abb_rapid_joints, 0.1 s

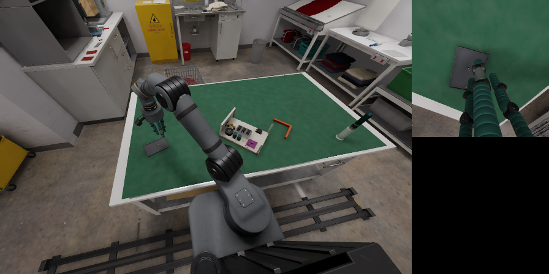R joints -16 -20 44 75 -20 73 26, 571 299 120, -1 0 -100, -19 -98 1, 34. Torso joints 700. Base. Camera 12 152 766, 58 -13 -80, -22 -98 0
MoveAbsJ [-15.7,-19.7,44.5,74.5,-20.2,72.5,25.8], vmax, fine, tool0;
g_MoveTo 34.1;
Set_torso [700.2];
Set_base [0.0,0.0,0.0];

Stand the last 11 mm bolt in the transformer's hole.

MoveAbsJ [-17.2,-20.0,50.3,73.7,-17.9,65.5,31.3], vmax, fine, tool0;
